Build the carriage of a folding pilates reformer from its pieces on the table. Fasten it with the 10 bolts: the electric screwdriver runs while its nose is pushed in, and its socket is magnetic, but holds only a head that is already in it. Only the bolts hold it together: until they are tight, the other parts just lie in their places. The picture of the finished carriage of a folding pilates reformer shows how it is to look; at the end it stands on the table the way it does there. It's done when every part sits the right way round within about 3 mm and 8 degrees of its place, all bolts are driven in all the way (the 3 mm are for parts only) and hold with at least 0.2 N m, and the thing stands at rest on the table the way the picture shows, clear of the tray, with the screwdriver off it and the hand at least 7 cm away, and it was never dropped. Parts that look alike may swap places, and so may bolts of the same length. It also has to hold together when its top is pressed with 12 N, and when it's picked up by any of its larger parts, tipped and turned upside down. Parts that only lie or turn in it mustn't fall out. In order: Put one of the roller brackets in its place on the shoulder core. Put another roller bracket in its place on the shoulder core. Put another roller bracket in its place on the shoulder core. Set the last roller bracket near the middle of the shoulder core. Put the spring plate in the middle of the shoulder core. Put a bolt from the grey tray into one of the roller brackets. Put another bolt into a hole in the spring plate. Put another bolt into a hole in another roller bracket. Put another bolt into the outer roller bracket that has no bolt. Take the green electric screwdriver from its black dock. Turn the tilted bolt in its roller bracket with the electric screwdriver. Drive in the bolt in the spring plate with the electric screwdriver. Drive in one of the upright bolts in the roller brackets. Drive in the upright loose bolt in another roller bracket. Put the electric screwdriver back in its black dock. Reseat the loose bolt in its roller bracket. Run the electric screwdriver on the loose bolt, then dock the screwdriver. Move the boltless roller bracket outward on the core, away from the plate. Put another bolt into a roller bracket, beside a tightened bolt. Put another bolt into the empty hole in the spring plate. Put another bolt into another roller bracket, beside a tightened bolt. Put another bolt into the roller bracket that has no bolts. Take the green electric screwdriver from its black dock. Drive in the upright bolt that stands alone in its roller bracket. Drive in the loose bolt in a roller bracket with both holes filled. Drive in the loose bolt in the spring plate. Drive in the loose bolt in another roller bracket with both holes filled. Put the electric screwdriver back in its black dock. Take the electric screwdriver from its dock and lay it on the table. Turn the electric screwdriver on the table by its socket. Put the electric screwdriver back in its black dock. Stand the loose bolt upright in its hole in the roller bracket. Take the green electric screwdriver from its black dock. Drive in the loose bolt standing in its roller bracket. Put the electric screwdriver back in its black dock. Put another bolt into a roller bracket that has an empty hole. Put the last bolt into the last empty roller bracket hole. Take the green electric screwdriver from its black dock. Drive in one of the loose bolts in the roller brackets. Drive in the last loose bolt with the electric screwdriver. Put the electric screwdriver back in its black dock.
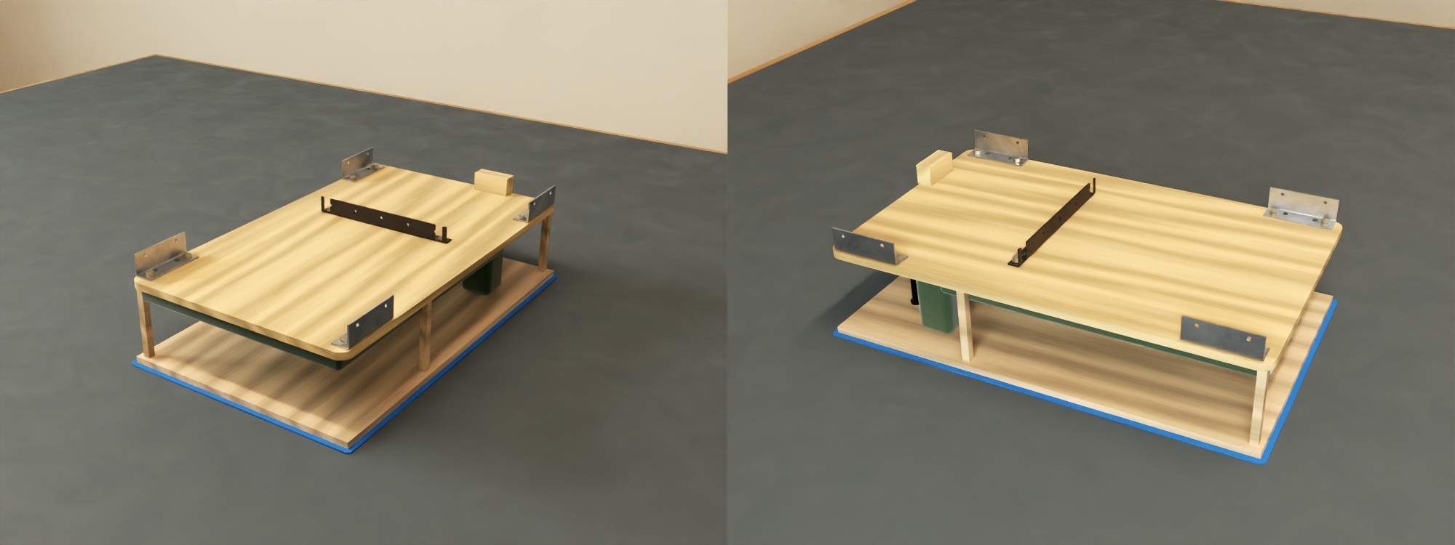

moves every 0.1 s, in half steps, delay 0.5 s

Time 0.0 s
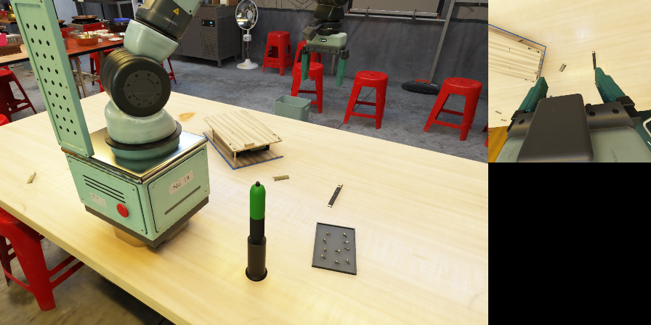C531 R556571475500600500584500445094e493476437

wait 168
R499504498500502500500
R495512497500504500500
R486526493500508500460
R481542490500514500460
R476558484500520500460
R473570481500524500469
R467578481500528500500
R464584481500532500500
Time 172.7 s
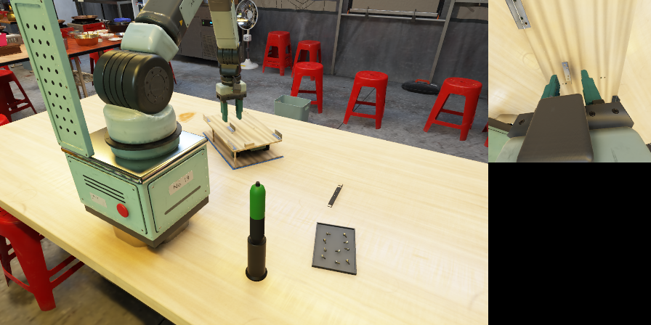C531 R489618518500600500591500542044e478492472

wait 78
R502498499
R506494495500502500500
R516488488500506500500
R530482477500510500500
R543476465500512500500
R558466454500516500500
R572458448500520500500
R578452443500522500500
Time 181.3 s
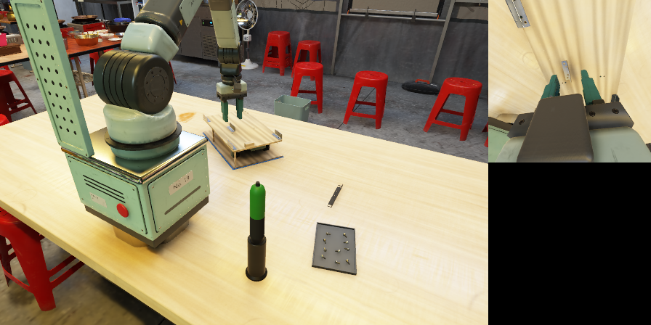C531 R491616517500600500592500540044e478491471

R578452443498522501500
R575462440498522501500
R571476438500522500500
R570488434499522498500
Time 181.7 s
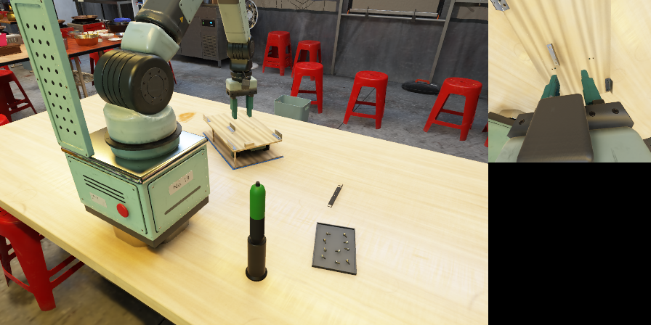C531 R502610508500600501595500530044e483486463

R571492430500522500500
R574496427500522500500
R573498426500522500500
R575502424500522500500
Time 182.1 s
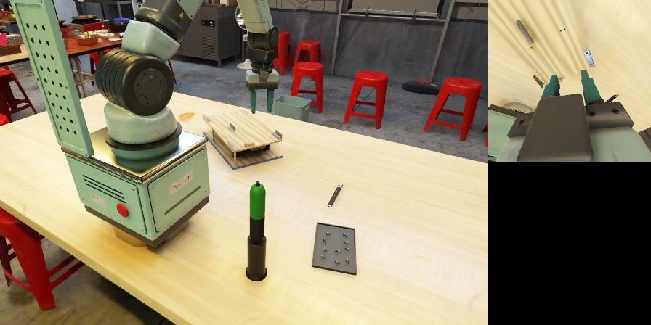C531 R518602496500600501599500514044e488481452

R573506423500522500500
R567514425499522498500
R560526426499522498500
R554544429500522500500
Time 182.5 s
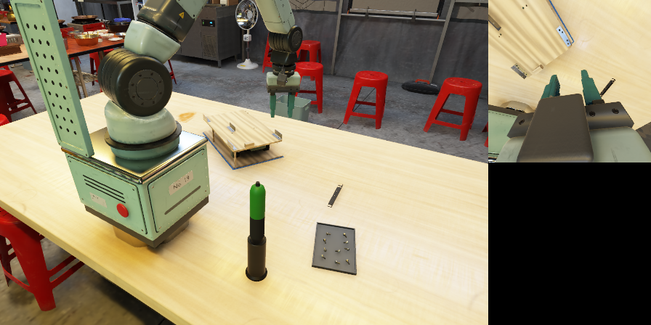C531 R533601481500600501600500498044e494480444

R551558431500522500500
R547564429500522500500
R544562432500522500500
R544564432500522500500
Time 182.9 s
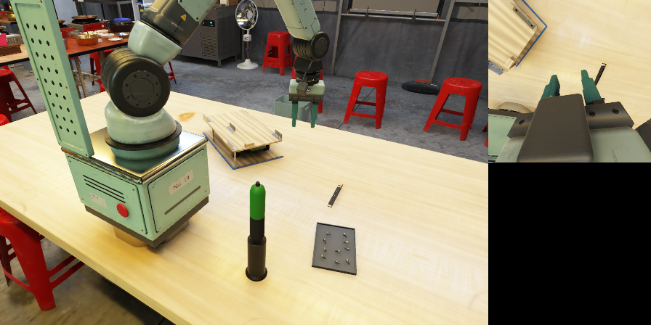C531 R547604466500600500598500482044e502483437

R540564439499520498500
R535564448499518498500
R528560462500514500500
R520552472500510500500
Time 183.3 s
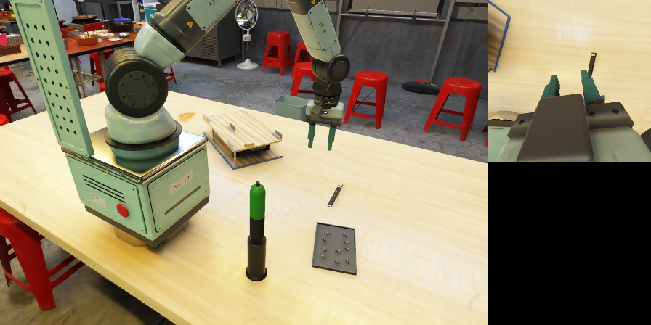C531 R557616451500600500594501467044e513492432

R511540482
R505526490
R502516496502502499500
hold
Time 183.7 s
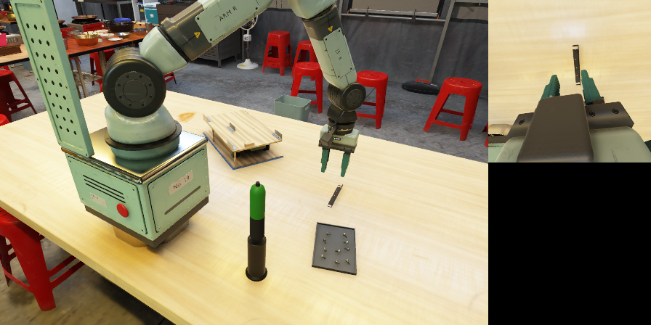C531 R565630440499600500589500455044e522503428

R500502500
hold
hold
hold
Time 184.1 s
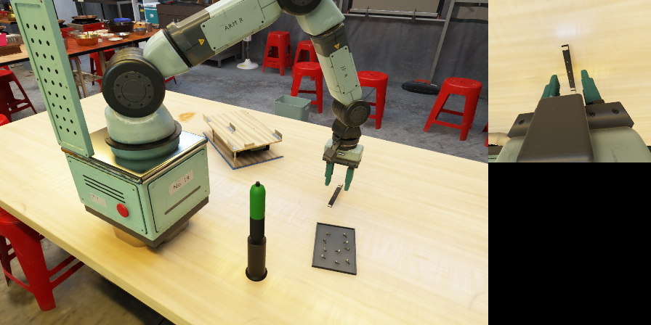C531 R567636437500600500588500452044e525508427

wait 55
R500500500500500500471
R498502501
R498506504
R495512504
R495514504500502500500
R494516502
R497516503
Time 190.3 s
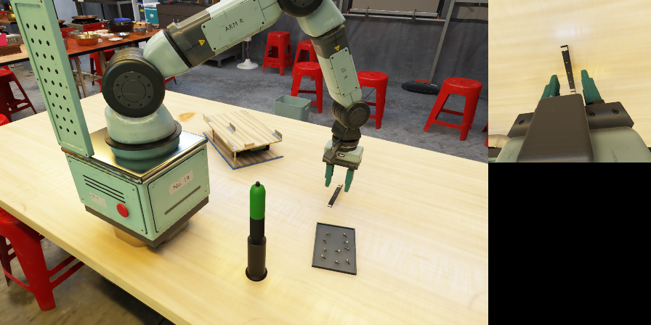C531 R566636437500600501588500452037e525508427

R499514498
R502510499
R503508497
R505508496
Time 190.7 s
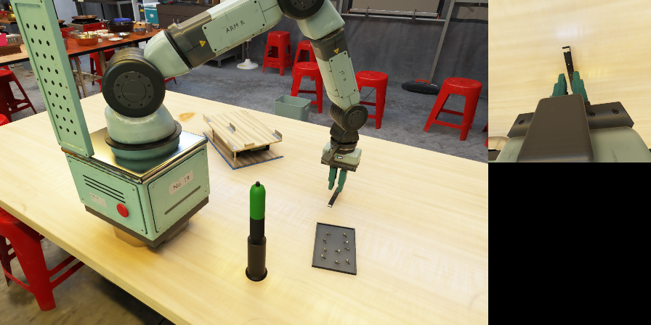C531 R566639438500600501587500451015e526510428

R505508496
R505510496498502501500
R505506496
R503502497500500500500
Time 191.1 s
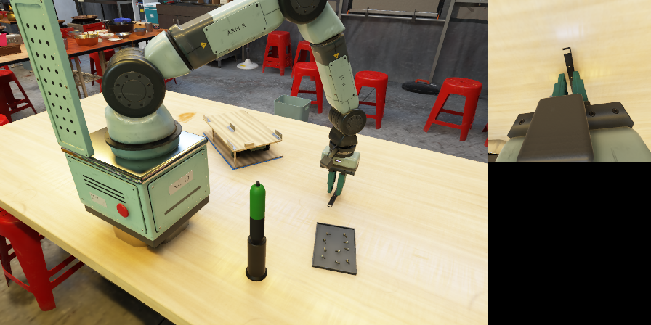C531 R566641438500600501587500451015e527512428

hold
hold
R500498500500500500485
hold
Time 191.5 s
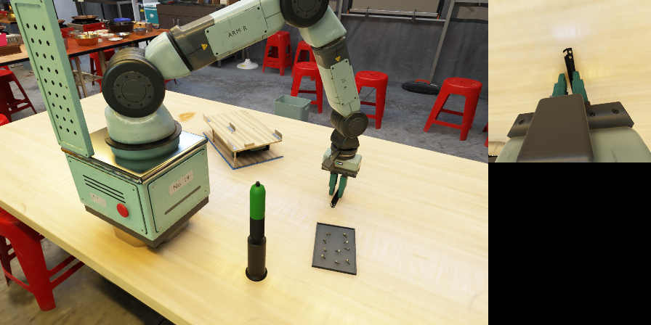C531 R567643437500600500587500451015e527513428

hold
hold
hold
hold
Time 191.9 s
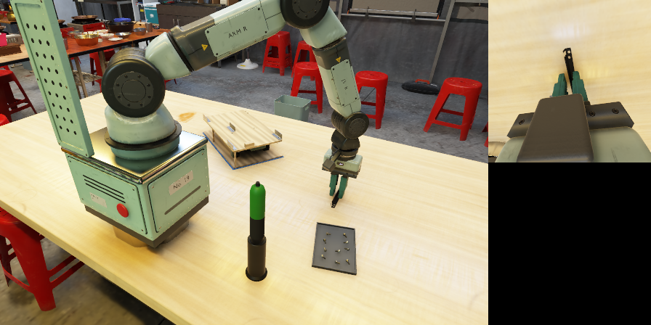C531 R567643437500600500587500451015e527513427

hold
hold
hold
hold
hold
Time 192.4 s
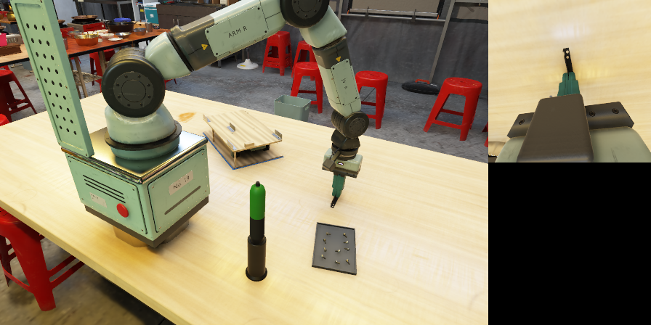C531 R567643437500600500587500451000e527513427

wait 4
R500498500
R500492500
R497480503
R494470505500502500500
R491458514500504500500
R486446523500506500500
R481436536500510500500
R475428548500512500500
R468424555500514500500
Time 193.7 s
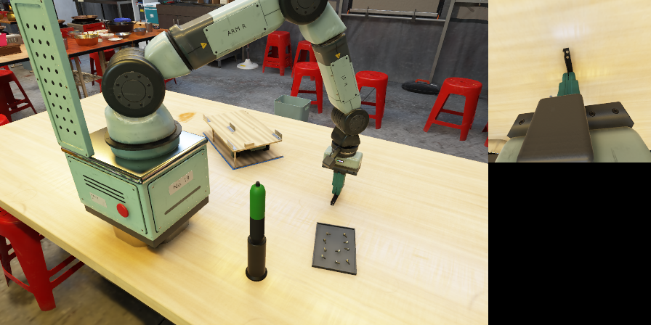C531 R566639438500600500587500450000e526510427

R462422554498516501500
R459422557500516500500
R458424558500516500500
R458436561498516501500
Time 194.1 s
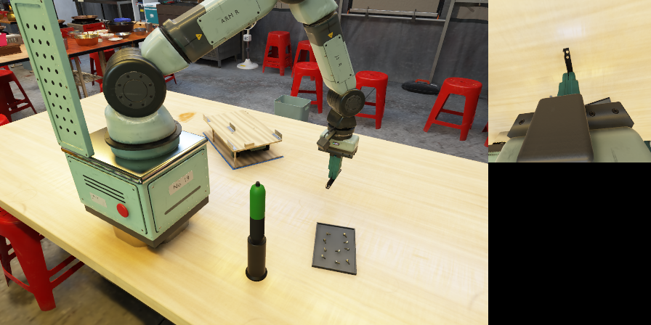C531 R562626445500600500583500445000e519499432

R454446569500518500500
R446466571501518502500
R437480574501516502500
R433490575500516500500
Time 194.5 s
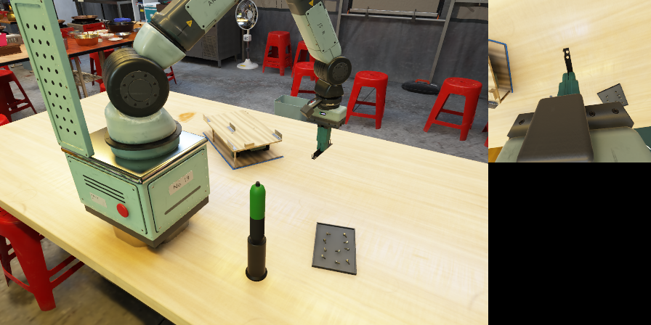C531 R554610456501600500577500436000e506487438

R428496582500516500500
R428504579500516500500
R430510575500516500500
R430516569501516502500e456508549
